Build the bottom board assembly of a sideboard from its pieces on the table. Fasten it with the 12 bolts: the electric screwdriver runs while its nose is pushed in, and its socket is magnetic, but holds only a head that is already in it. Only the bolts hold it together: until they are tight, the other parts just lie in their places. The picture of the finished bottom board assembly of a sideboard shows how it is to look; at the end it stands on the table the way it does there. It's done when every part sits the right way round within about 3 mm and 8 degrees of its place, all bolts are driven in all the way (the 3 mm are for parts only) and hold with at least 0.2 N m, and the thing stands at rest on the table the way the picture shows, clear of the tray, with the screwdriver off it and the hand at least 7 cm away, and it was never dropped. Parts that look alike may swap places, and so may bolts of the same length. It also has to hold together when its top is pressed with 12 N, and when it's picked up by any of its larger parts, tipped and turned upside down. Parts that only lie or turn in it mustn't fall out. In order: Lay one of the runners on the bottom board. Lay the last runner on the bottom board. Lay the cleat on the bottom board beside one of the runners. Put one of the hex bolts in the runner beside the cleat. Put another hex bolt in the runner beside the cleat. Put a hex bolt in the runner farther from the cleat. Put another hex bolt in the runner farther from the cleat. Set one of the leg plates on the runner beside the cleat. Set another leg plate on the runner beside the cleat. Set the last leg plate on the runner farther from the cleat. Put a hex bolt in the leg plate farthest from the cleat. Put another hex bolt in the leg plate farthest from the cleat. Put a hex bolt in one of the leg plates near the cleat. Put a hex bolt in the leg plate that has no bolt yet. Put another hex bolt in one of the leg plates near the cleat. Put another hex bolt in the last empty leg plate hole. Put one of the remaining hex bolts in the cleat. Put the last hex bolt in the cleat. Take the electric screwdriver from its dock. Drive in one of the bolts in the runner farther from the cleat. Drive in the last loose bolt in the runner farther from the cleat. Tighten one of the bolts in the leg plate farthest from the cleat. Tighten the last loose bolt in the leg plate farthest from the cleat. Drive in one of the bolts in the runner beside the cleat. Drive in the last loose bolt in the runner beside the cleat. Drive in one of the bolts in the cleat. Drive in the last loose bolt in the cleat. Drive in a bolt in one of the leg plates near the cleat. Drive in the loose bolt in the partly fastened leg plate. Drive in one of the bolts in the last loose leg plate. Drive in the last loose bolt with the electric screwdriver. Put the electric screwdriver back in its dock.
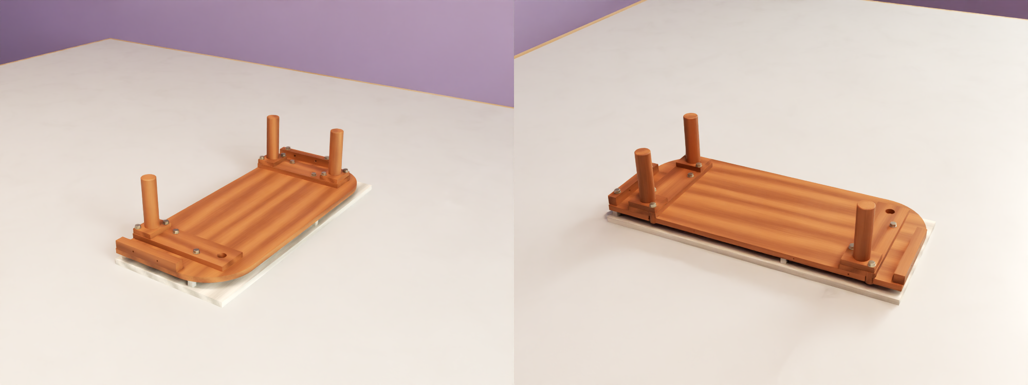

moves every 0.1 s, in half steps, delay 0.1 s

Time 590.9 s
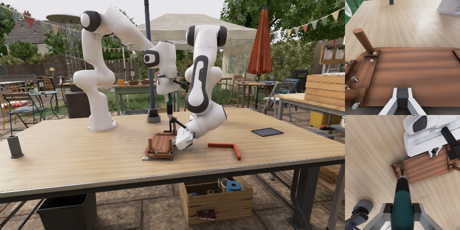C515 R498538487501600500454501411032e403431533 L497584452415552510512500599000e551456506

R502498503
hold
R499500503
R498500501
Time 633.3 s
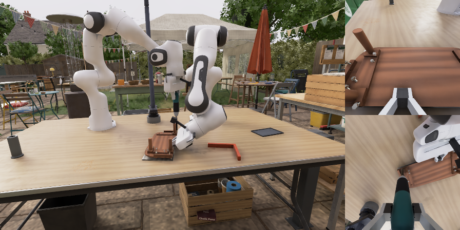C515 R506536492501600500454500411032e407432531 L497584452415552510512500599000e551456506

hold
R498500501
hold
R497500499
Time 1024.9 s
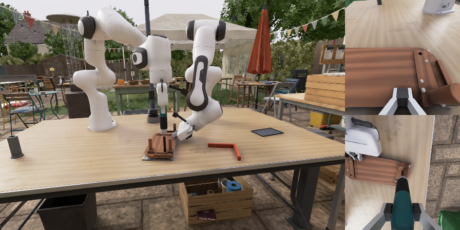C515 R490540431502600500506500400031e411443509 L500584478415552510513500599000e551447514

R500508500
R500510500
R499510498
R499510498
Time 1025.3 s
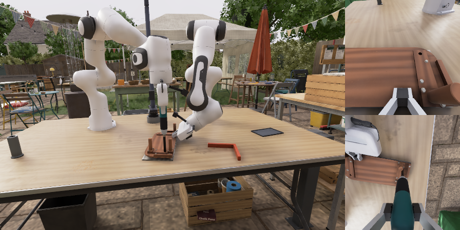C515 R491540431502600500506500400031e411443508 L500584478415552510513500599000e551447514

hold
R500508500
hold
hold
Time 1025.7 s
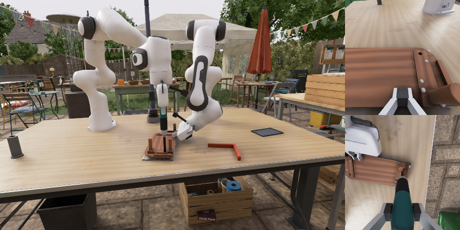C515 R491541431502600500506500400031e411443508 L500584478415552510513500599000e551447514

hold
R500504500
R500498500
R500494500
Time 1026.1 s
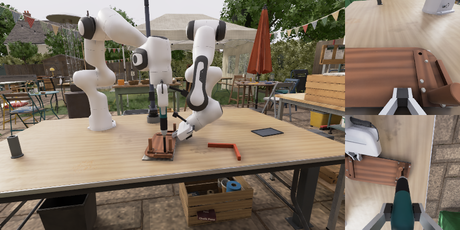C515 R491541431502600500506500400031e411443508 L500584478415552510513500599000e551447514

hold
R500500500
R500504500
R500508500
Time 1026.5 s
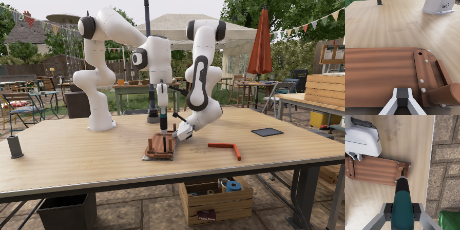C515 R491540431502600500506500400031e411443508 L500584478415552510513500599000e551447514

R500510500
R498510501
hold
hold
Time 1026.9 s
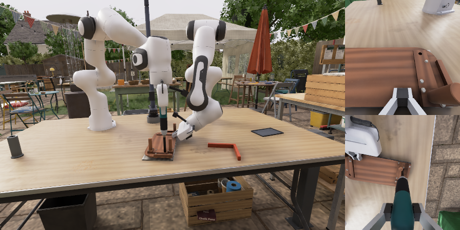C515 R491541431502600500507500400031e411443508 L500584478415552510513500599000e551447514

R500508500
hold
hold
hold
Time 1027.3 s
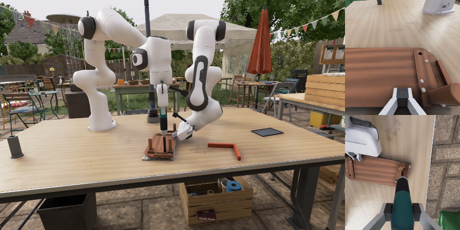C515 R491541431502600500506500400031e411443508 L500584478415552510513500599000e551447514

hold
hold
hold
hold
